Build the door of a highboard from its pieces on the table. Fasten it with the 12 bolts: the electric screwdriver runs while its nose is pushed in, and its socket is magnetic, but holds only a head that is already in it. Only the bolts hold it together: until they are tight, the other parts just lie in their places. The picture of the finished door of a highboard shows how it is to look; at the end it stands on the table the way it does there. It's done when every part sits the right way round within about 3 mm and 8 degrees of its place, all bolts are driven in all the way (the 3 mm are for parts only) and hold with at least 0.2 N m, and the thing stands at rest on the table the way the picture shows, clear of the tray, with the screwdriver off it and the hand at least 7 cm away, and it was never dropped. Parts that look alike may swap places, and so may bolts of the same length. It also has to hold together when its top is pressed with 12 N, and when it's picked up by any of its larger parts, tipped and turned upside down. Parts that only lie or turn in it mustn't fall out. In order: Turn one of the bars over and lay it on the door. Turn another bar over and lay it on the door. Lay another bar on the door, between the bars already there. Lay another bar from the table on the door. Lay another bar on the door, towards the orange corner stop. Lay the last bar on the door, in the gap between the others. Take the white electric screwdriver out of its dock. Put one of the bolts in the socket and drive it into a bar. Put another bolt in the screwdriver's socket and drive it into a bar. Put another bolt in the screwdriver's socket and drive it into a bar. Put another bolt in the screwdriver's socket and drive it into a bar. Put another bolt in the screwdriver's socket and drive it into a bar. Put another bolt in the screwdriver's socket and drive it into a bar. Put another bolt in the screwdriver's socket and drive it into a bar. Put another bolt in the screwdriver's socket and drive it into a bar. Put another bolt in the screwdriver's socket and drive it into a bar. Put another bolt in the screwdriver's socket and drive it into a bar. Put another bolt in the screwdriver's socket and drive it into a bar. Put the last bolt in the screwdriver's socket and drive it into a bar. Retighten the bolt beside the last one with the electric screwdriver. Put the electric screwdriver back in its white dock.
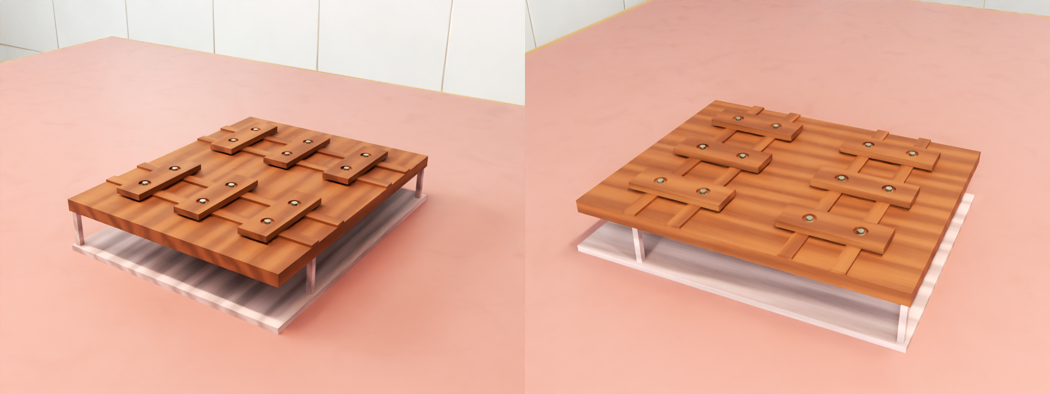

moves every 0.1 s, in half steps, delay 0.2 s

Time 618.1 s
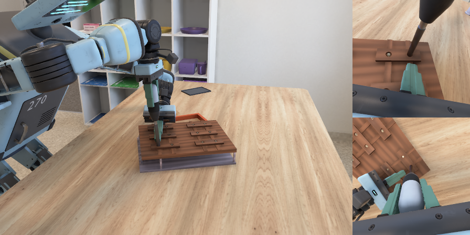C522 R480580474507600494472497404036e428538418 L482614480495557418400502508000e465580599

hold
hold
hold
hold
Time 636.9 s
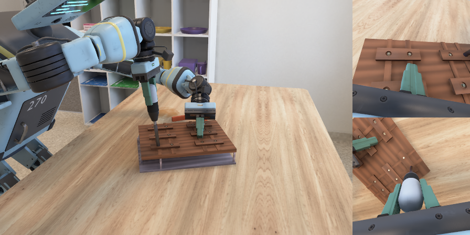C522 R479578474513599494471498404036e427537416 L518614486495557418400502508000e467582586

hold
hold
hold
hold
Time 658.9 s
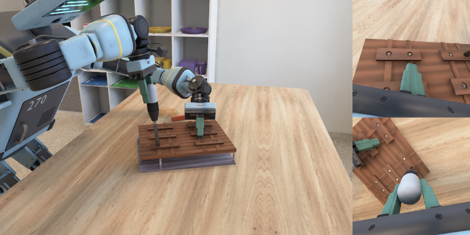C522 R478577475519598491471497404036e426536415 L518614486495557418400502508000e467582586

hold
hold
hold
hold
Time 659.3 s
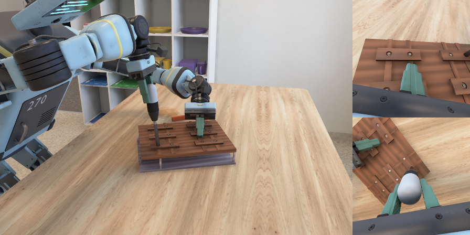C522 R478577474519598491471497404036e426536415 L518614486495557418400502508000e467582586

hold
hold
hold
hold
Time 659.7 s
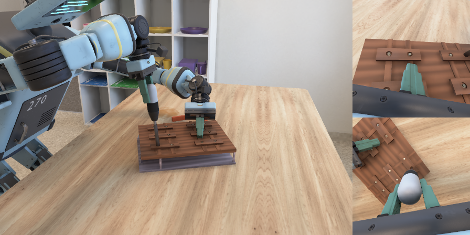C522 R478577474519598491471497404036e426536415 L518614486495557418400502508000e467582586

hold
hold
hold
hold
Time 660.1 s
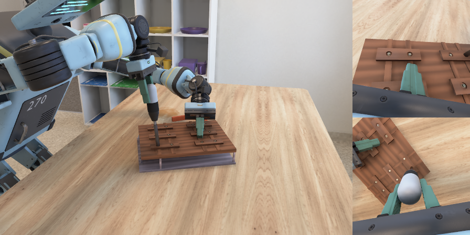C522 R478577474519598491471497404036e426536415 L518614486495557418400502508000e467582586

hold
hold
hold
R506504501504500504524
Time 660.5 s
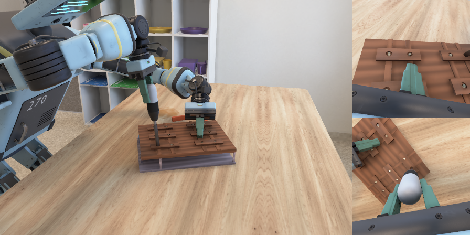C522 R478577474519598491471497404036e426536415 L518614486495557418400502508000e467582586

R506506501
hold
hold
hold
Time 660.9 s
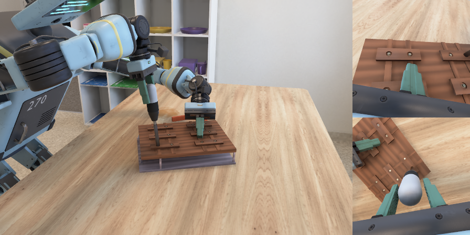C522 R478577475518598493471498404060e426536415 L518614486495557418400502508000e467582586

hold
hold
hold
hold
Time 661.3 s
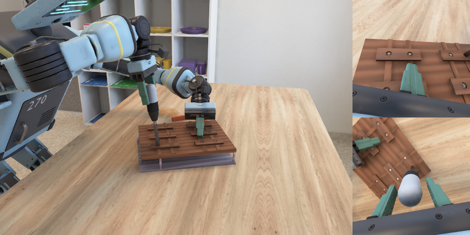C522 R478577475517598493471499404060e426536415 L518614486495557418400502508000e467582586

hold
hold
hold
hold
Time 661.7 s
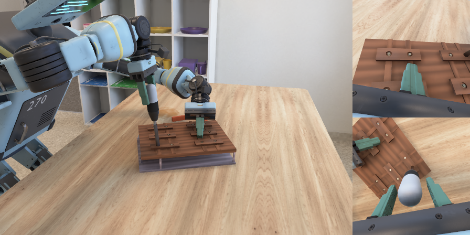C522 R478577475517598493471499404060e426536415 L518614486495557418400502508000e467582586

hold
hold
hold
hold
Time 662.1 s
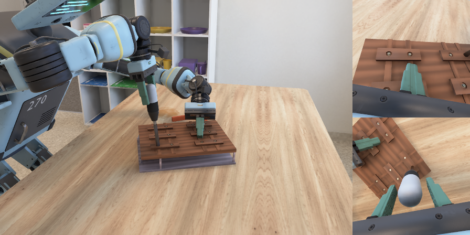C522 R478577475517598493471499404060e426536415 L518614486495557418400502508000e467582586

hold
hold
hold
hold
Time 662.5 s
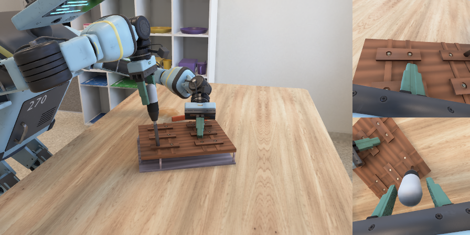C522 R478577475517598493471499404060e426536415 L518614486495557418400502508000e467582586

hold
hold
hold
hold
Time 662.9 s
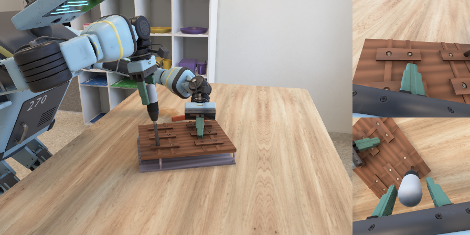C522 R478577475517598493471499404060e426536415 L518614486495557418400502508000e467582586

R508506497502508504500
R510512495505516508500
R512514495505520510500
R512514495503522508500
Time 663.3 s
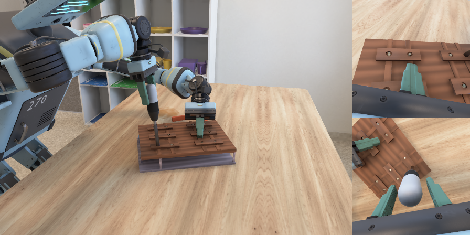C522 R478578474515599494467499405060e427537416 L518614486495557418400502508000e467582586

R512512497503524506500
R510510497505528506500e503498506
R506506497504536502500
R504504500504548498500
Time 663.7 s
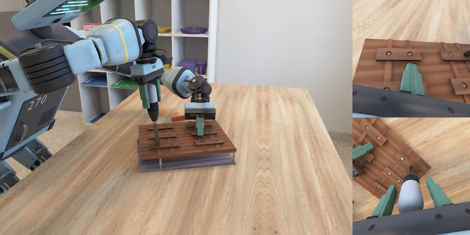C522 R480580474509599495451500413060e428538417 L518614486495557418400502508000e467582586

R504502500506560497500
R504502500506566497500
R504502498506568497500
R504502500506568495500
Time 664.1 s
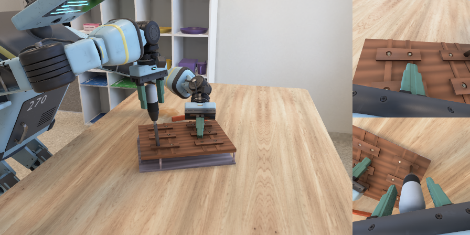C522 R480580474508600495421503439060e428537417 L518614486495557418400502508000e467582586

R506502499506570495500
R506504499506570497500e496490500
R504504500508570497500 Le502500496
R504502500506568495500
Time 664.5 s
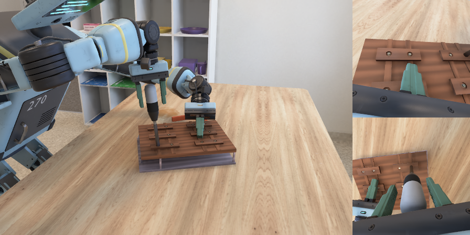C522 R480580474509599495401508487060e427536418 L518614486495557418400502508000e467582586

R504502498506562497500
R504502500506552497500
R504502500504536498500
R504502500502520500500
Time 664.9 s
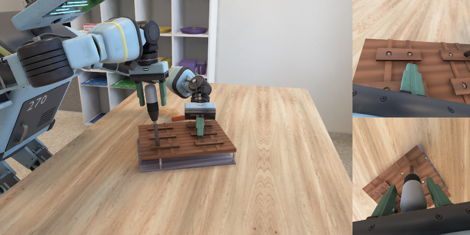C522 R480580474509599495407510536060e427534417 L518614486495557418400502508000e467581586

R506502497500510500500
hold
hold
hold
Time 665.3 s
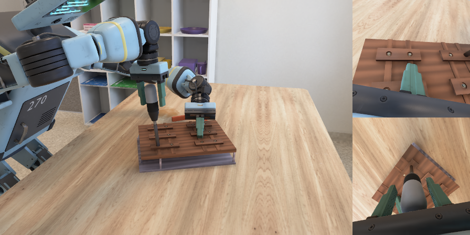C522 R480580473509599495414511549060e427534417 L518614486495557418400502508000e467581586

hold
hold
hold
hold
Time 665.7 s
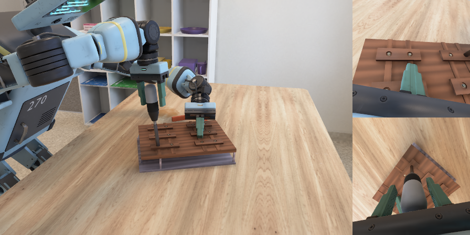C522 R480580473509599494414511549060e427534417 L518614486495557418400502508000e467581586

hold
hold
hold
hold
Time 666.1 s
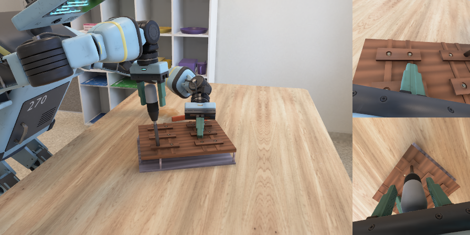C522 R480580474509599494413511549060e427534417 L518614486495557418400502508000e467581586

hold
hold
hold
hold
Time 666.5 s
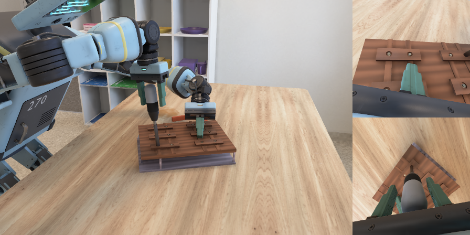C522 R480580474509599495413511549060e427534417 L518614486495557418400502508000e467581586

hold
hold
hold
R500502500500500498500
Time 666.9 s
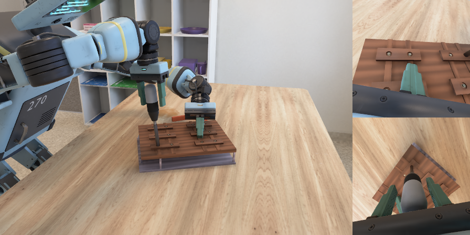C522 R480580474509599495413511549060e427534417 L518614486495557418400502508000e467581586

R498502500502500496500
R498502500
hold
R504504500500500500500
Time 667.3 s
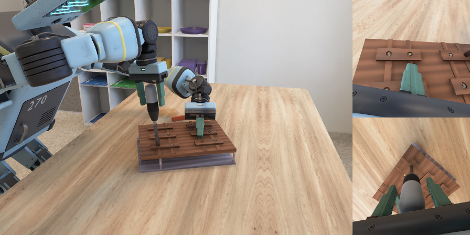C522 R479580474511599495414512549060e426534416 L518614486495557418400502508000e467581586

R504504500500500500460
R504504500500500500460
R504502500500500500460
R504502500500500500460
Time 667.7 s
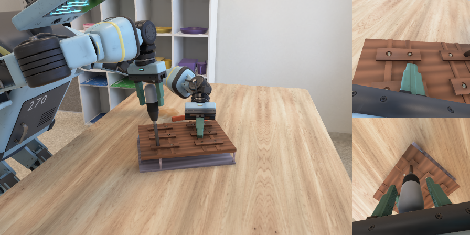C522 R479580474512599495414513549052e426534416 L518614486495557418400502508000e467581586

R504502500500500500490
R504502500498498500490
R504502500500498500490
R504502500500500500500
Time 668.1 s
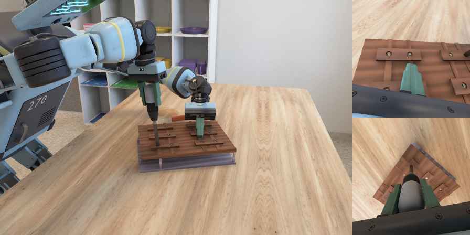C522 R479580474512599495414513549037e426534416 L518614486495557418400502508000e467581586

hold
hold
hold
hold
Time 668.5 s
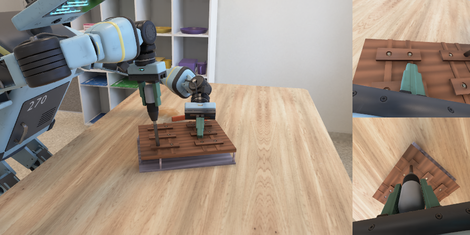C522 R479580474512599495414513549037e426534416 L518614486495557418400502508000e467581586

hold
hold
hold
hold
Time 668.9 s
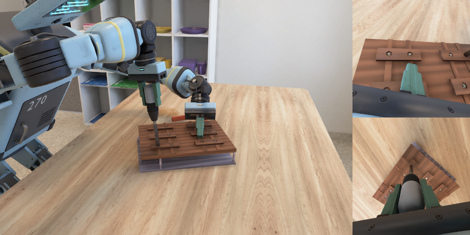C522 R479580474512599495414513549037e426534416 L518614486495557418400502508000e467581586

hold
hold
hold
hold
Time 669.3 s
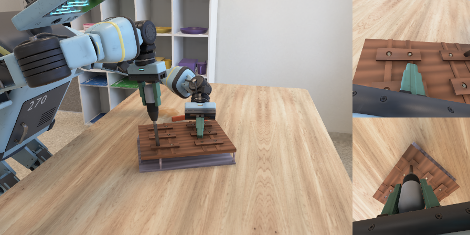C522 R479580474512599495414513549037e426534416 L518614486495557418400502508000e467581586

hold
hold
hold
hold
